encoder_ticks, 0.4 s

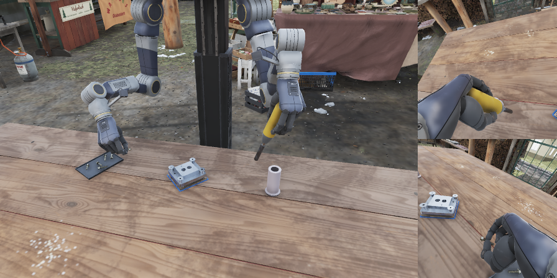R joints 31 12 -18 89 41 -80 -28, 472 -172 72, -14 34 -93, 92 40 0, 0, tips 18 39 105, 19 54 107, 7 45 63, -10 43 56, -22 42 51. L joints 40 33 -18 107 18 -110 25, 466 331 234, -6 -31 -95, -84 -50 21, 28, tips 15 -22 124, 24 -65 125, 5 -64 124, -10 -43 56, -22 -42 51. Torso joints 620. Base. Camera 1216 359 662, -81 -24 -54, -26 96 -4
2398,2190,1847,3061,2516,1135,1725,0,18,39,105,19,54,107,7,45,63,-10,43,56,-22,42,51,2505,2421,1838,3266,2255,794,2329,28,15,-22,124,24,-65,125,5,-64,124,-10,-43,56,-22,-42,51,620,0,0,2048

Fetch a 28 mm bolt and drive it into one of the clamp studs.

2300,2176,1802,3084,2494,1208,1873,0,19,44,103,20,50,105,7,46,63,-10,43,56,-21,41,51,2489,2366,1920,3254,2310,738,2542,13,18,-52,115,21,-52,121,5,-54,120,-10,-43,56,-21,-42,51,621,0,0,2048
